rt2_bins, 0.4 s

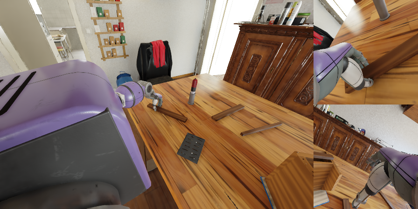R 539 -350 302, 51 13 -85, 86 0 52, 96, tips 15 -12 123, 21 106 124, 4 106 125, -13 107 122. L 450 677 16, 0 -1 -100, -88 -48 0, 30, tips 15 -24 124, 23 -69 125, 6 -69 125, -10 -44 55. Base. Head 63 36. Camera 139 78 527, 37 72 -58, 89 -46 0

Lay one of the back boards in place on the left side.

0 128 128 128 128 128 128 0 128 128 128 128 128 128 128 128 128 128 128 128 131 124 159 122 125 128 214 128 128 128 128 128 128 128 128 129 128 128 128 128 128 128 128 128
